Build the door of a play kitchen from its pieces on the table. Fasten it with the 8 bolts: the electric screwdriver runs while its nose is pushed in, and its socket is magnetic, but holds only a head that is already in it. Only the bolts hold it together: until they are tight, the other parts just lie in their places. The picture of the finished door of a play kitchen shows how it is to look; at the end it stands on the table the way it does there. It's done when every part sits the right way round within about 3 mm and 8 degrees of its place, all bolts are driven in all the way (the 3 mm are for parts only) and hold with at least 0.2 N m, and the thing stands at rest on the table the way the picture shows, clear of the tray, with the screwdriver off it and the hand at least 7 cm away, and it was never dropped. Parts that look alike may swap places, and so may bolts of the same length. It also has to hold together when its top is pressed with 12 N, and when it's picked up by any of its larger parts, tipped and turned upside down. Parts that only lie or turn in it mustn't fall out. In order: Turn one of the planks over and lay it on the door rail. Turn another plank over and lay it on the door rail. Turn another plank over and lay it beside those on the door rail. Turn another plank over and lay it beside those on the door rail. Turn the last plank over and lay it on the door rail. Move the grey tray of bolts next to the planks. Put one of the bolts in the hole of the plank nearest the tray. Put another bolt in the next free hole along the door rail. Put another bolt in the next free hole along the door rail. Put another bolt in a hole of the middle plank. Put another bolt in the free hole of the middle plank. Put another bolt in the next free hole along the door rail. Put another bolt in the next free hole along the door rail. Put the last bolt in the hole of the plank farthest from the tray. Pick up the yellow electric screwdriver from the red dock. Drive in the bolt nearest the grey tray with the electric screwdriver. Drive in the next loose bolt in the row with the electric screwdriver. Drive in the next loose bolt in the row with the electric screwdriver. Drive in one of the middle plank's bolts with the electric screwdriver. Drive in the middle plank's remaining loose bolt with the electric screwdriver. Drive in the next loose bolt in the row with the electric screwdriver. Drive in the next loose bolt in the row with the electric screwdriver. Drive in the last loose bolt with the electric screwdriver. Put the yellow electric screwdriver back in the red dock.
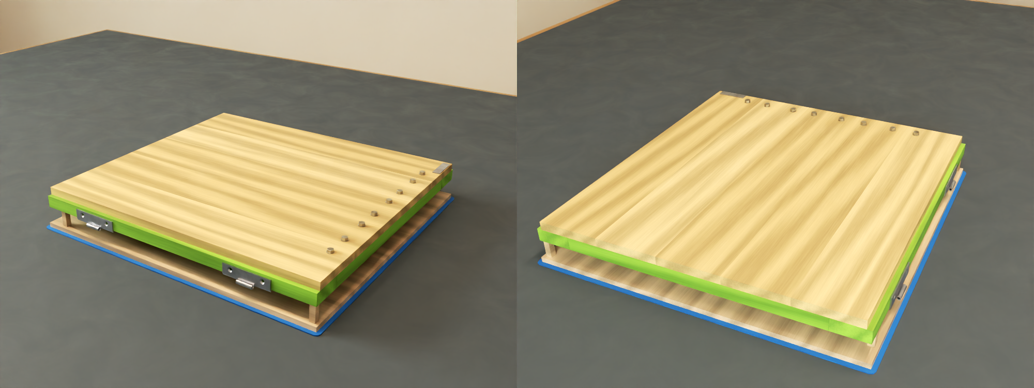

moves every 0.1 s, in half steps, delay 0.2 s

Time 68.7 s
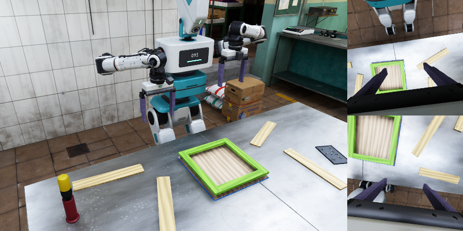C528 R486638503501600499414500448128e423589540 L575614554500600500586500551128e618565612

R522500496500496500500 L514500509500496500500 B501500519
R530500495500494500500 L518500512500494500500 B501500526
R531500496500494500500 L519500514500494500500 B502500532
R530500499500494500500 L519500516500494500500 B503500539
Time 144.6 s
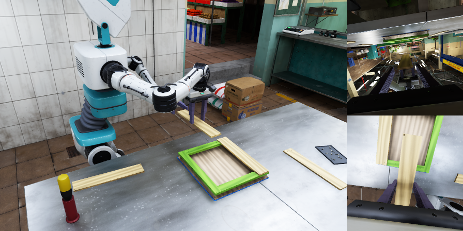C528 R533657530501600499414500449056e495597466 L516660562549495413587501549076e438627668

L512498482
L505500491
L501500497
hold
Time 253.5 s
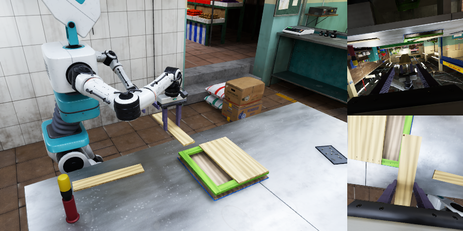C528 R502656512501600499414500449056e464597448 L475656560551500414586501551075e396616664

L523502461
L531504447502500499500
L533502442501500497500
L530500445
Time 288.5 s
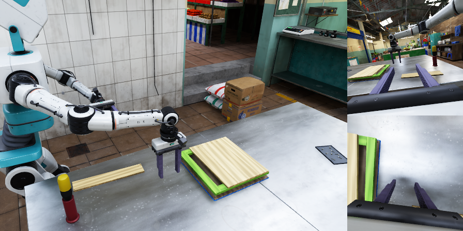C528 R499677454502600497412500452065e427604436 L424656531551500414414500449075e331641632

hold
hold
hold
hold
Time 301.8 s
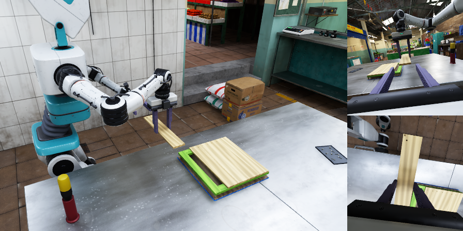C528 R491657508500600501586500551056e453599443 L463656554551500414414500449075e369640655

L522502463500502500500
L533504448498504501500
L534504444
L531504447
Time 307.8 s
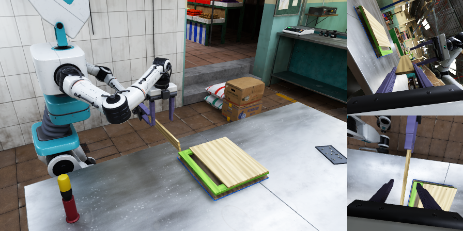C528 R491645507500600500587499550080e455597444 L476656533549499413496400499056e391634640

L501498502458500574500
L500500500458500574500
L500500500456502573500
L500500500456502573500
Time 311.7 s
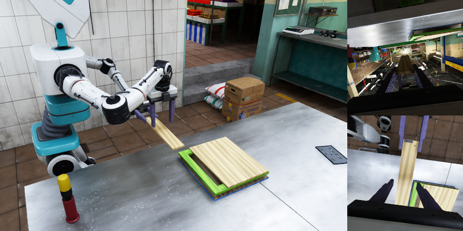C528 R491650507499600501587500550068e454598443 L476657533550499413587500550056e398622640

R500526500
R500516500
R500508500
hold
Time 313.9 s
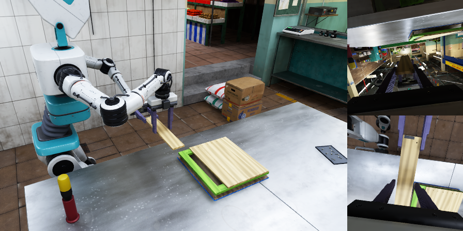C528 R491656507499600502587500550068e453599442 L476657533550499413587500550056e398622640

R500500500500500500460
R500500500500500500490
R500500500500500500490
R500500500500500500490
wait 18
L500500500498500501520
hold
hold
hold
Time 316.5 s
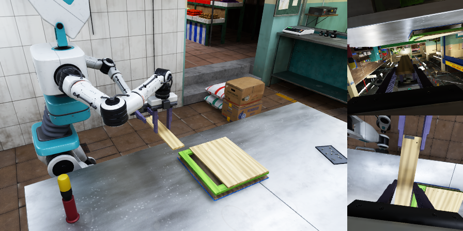C528 R491656507498600502587501550056e453599442 L476657533550499413587500550056e398622640

hold
hold
L499500503
L494500511
L484502524
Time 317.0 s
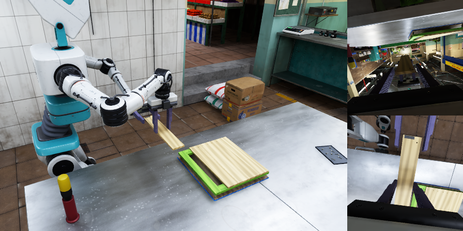C528 R491656507499600502587500550056e453599442 L476657533550499413587500550076e398622640

L473502545
L465502563e470480549
R504500499 L461504571
R509502494 L462502567
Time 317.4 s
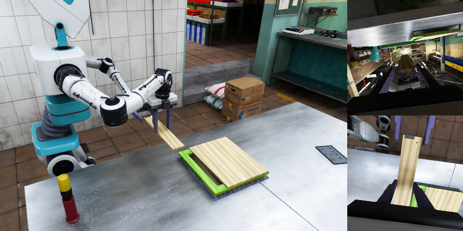C528 R491656507499600502587500550056e453599442 L472657540550499414586500550076e393620648

R523508482 L469502551
R540514471500502500500 L479500534
R556522461 L489500515
R568528454
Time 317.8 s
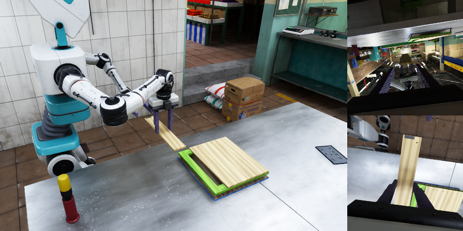C528 R493657505499600502587500550056e453599442 L465658553550499414586501550076e387617656

R571530451
R570530449
R570528449499502496500
R571528446
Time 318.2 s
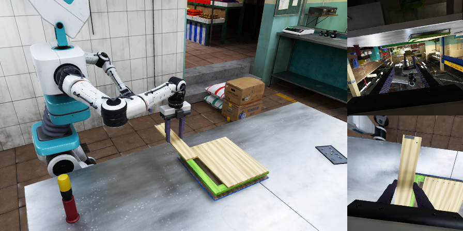C528 R509664494498600502587501549056e454601444 L464658554550499413587500550076e386617657

R571528446
R569528451
R565530457e526506533
R559532464
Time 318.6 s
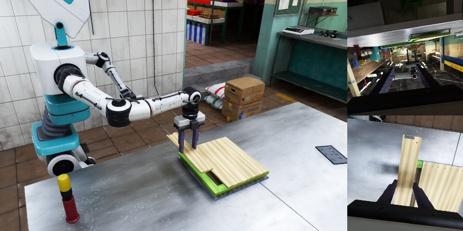C528 R522669484498600502587501549056e457603447 L464658554550499413587500550076e386617657

R540534476499502496500
R521538487
R507532497
R501522502
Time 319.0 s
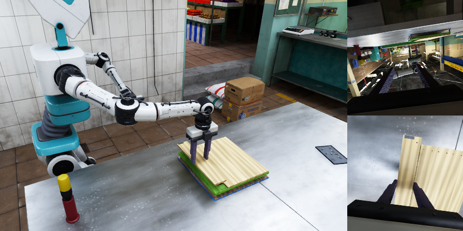C528 R534678476499600501588500548056e462606455 L464658554550499413587501550076e385617657

hold
R500502500
hold
hold
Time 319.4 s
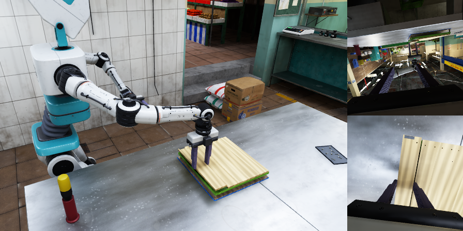C528 R535682475500600501588500548056e462607455 L464658554550499413587500550076e385617657

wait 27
R501500502
R503502503499500503500
R505506502
R504510500
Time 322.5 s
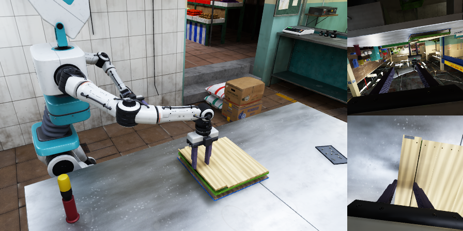C528 R535682476499600501588500548056e463607456 L464658554550499413587500550076e385617657

R502512499
R500512500 L500500500
R501508502
R503504501
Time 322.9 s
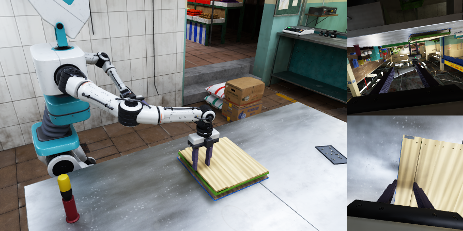C528 R536685476499600501588501548056e464608458 L464658554550499413587500550076e385617657

R503502503
R505502502
hold
R503502503
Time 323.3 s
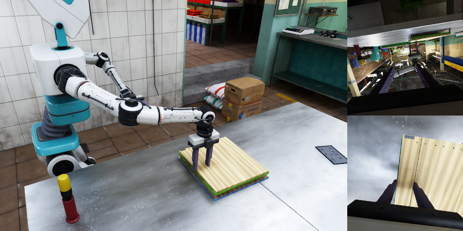C528 R536685476498600501588501548056e464608458 L464658554550499413587500550076e386617657

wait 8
R501502502500498500514
R501502502500498500509
hold
hold
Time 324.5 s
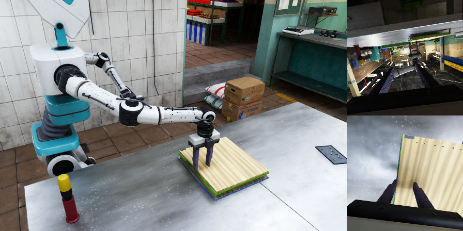C528 R536685476499600501588501548056e464608459 L464658554550499413587500550076e386617657

hold
hold
R499498498
R499492498
R500482500
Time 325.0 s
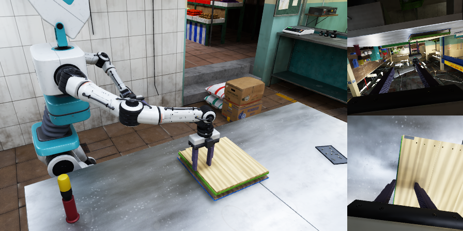C528 R536685477499600501587501549065e464608459 L464658554550499413587500550076e386617657

R500470500
R498466501
R498474501
R500484500
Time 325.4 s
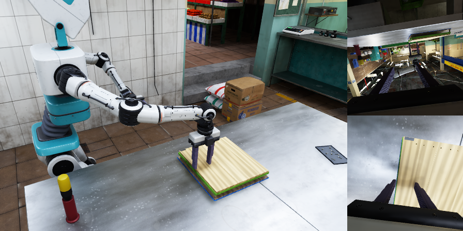C528 R536681476499600501587501549065e464607458 L464658554550499413587500550076e386617657

R502492499
hold
hold
hold
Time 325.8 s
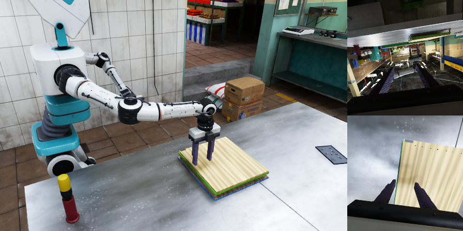C528 R536677476499600501587501548065e464606458 L464658554550499413587500550076e386617657

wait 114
B502500500
B507500500
B514500500
B520500500
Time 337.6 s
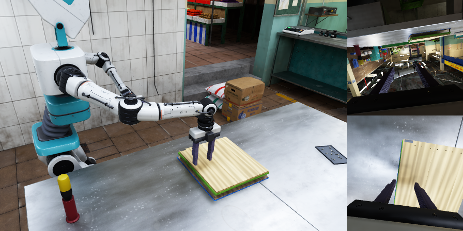C528 R537677477499600501587501549065e464606458 L464658555550499413587500550076e386617657

B525500499
B530500499
B535500499
B540500500
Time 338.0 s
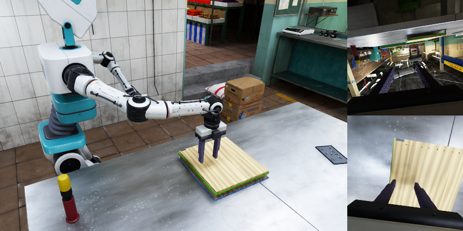C528 R546677482499600501588501548065e474606463 L474658560550499413587500550076e396617663

B545500500
B549500499
R500500500 B553500499
R499500498 B557500499
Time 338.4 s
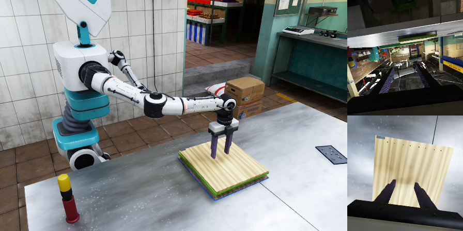C528 R560677490499600501588501548065e486606470 L488658569550499413587500550076e408617670

B561500499
B564500499
B566500499
B568500499
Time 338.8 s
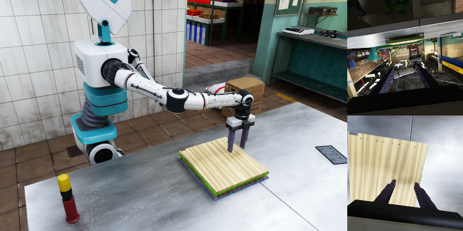C528 R585677504499600501588501548065e513606486 L514658583549499413587500549076e436617686

B570500499
B572500499
B573500499
L501500497 B573500499
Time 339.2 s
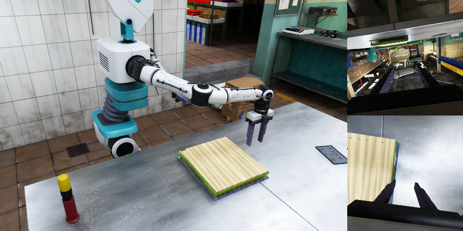C528 R612677519499600501588501548065e540606501 L540658598549499413587500549076e463617701

R500500500500502500500 B573500499
R499500498 B573500499
B572499498
B570499498
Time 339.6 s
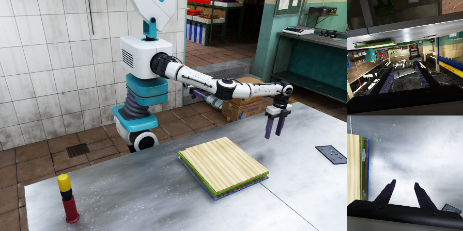C528 R640677535499600501588501547065e567606517 L568658614549499413587500549076e491617717

B569500499
R501500502 L499500503 B567500499
B564500499
B560500499
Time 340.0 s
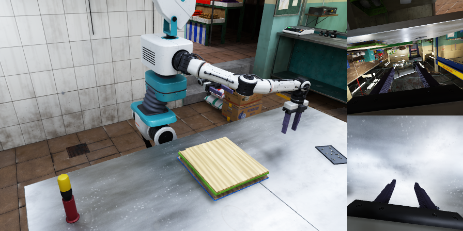C528 R663677547499600501589501546065e587606528 L592658626548499413587500548076e512617729

B557500499
B554500499
R501500502 B550500500
B545500500
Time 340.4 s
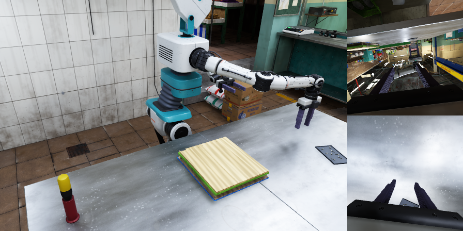C528 R688677561498600501589501546065e616606544 L617658641548499412588501548076e541617745

B540500499
R497498499 B535500499
B530500500
R500500500 B525500500
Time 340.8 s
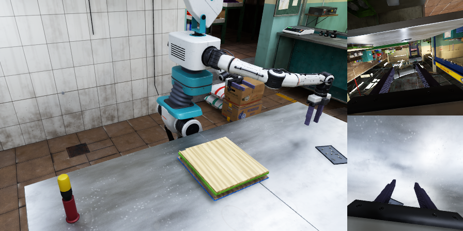C528 R704677570498600501589501546065e631606552 L633658649548499412588501548076e557617754

B520500499
R500500500500498500500 B514500499
B508500500
R498498501500500500500
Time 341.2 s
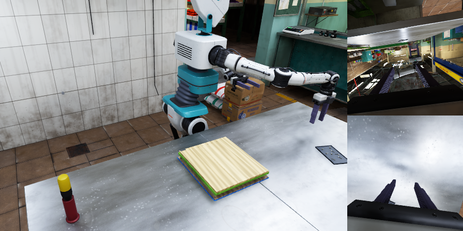C528 R712677574498600501589501546065e639606557 L641658654548499412588501548076e565617758

hold
R500500500
hold
hold
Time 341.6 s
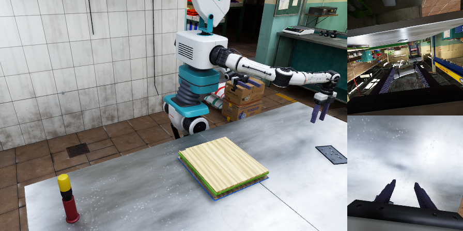C528 R712677575498600501589501546065e640606557 L641658654548499412588500548076e566617758

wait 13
L500500500500500500460
R500496496 L494502507505500496460
R499492487496502500540 L487502516512500491460
R499492464488506498540 L476504531522502480500
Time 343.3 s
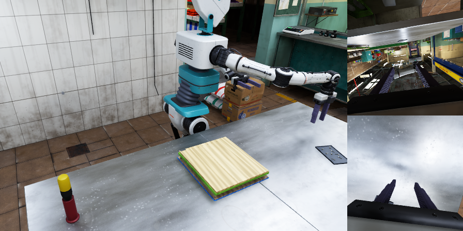C528 R712677574498600501589501546065e640606557 L641658655548499412588499548076e565617759

R498498441483510496540 L467506547536504471460
R497504422478512494540 L458506557542504464468
R495508412474512493537 L455508561545506463500
R496508407474514493500 L453508561547510462500
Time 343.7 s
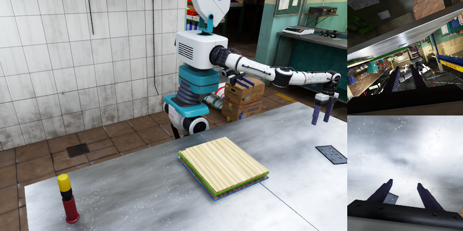C528 R712677562501599489592504540105e638605554 L634659664548511413585470543036e557611767

R497510406473514491500 L455508561547514462500
R500510408473512491500 L455508561545516463500e458438525
R500508408472512489500 L455508561545518463500
R498508408474514489500 L454508563545520463500
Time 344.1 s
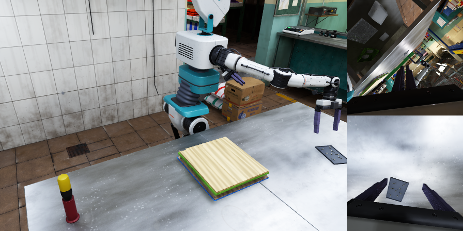C528 R711679542504595469595506530123e635604550 L624660678546528416574435519006e546599775

R497508411474512489500 L454510563544522465500
R497510417477510490500 L453506561544524465500
R496514431479510491500 L451504562545526467500e444454509
R497516454486506493500 L452506564543528468500e436466508
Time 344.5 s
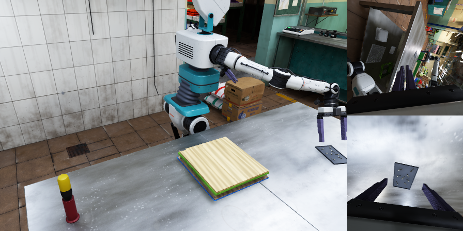C528 R711680525508588453598503521123e633605548 L615661690543541420556418488006e538590777

R499514477492502497500 L453506566544530470500e438476505
R499508492 L453506566542534470500e435484504
L451510567543536472500e432496503
R500502500 L451512567541536473500e429510500
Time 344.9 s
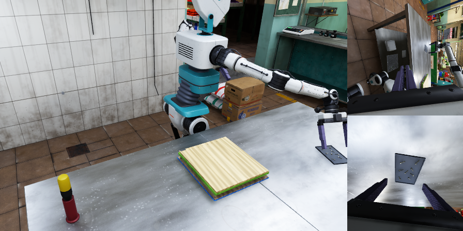C528 R710684516509583445599501516123e632607548 L603662705539558428524418447006e520581780

Re500494500 L452510568541538473500e426520499
L451510567541540478500e428530496
L452506568541542478500e432534492
Re500496500 L452504568539544478500
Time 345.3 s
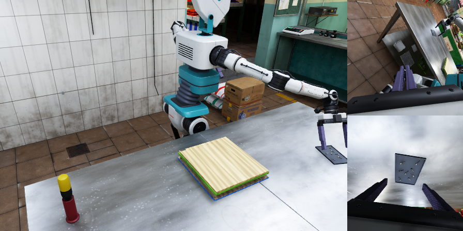C528 R710684516509583445599501517123e632607547 L593664719534571438490437423006e504586779

R500498500 L452504568538544481500e449528490
L452506568538546483500
L447508568537548485500
L451502567535548486500
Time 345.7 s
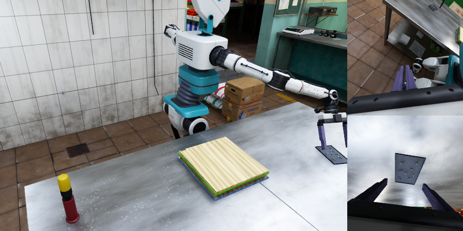C528 R710684516509583445599501517123e632607547 L582665734528582450454465418006e491592777

L450504565534550489500
L451504562531550492500
L453504561529546493500e477502490
L465502548522536496500
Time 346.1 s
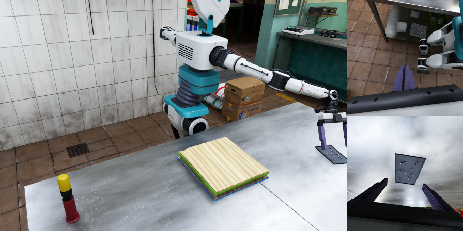C528 R710684516509583445599501517123e632607547 L572666746521590461427488432006e485595774

L478502532514524499500
L490504517506512500500
hold
hold
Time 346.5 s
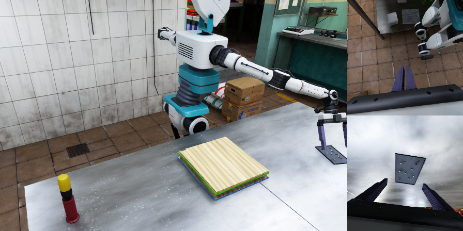C528 R710684516509583445599501517123e633606548 L566667756517594470413500451006e480596772

hold
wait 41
R500502500499500498486
R501510502
R501518502
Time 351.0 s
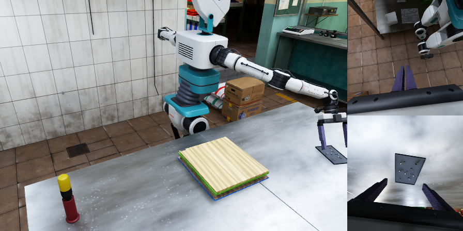C528 R710684516509583445599501517123e633606548 L566667756516594470413500451006e481596772

R503530501
R503538503
R503536501
R501528502
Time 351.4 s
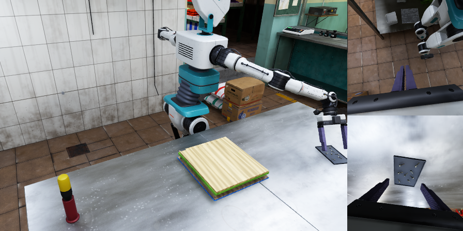C528 R711689516509583444599500517109e634609550 L566667756516594470413500451006e481596772

R501516502
R501508502
hold
hold
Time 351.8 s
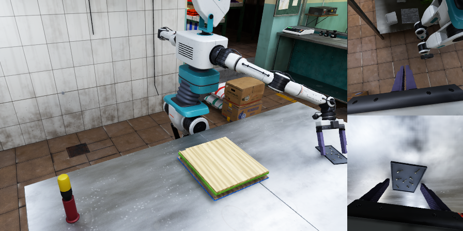C528 R711694517509583444599500517109e635611552 L566667756516594470413500451006e481596772

R500500500499502498460
R500500500499502498460
R500500500500500500460
hold
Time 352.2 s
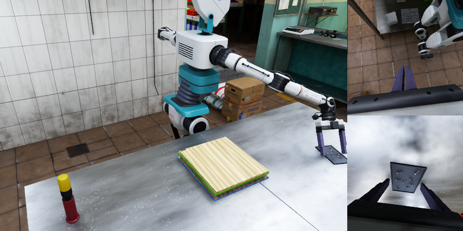C528 R711694517510582444599499516109e635611552 L566667756516594470413500451006e481596772

R500500500500500500460
R502500499500500500490
R502500499500500500490
R502498499500500500490
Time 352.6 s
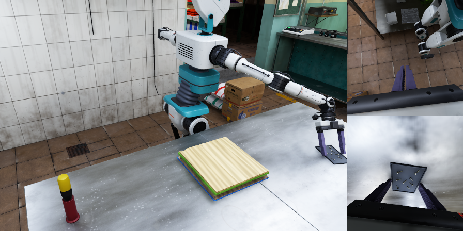C528 R711694517509582444599500516095e635611552 L566667756516594470413500451006e481596772

R501498502
R501492502
R501486502
R500478504 L498500501
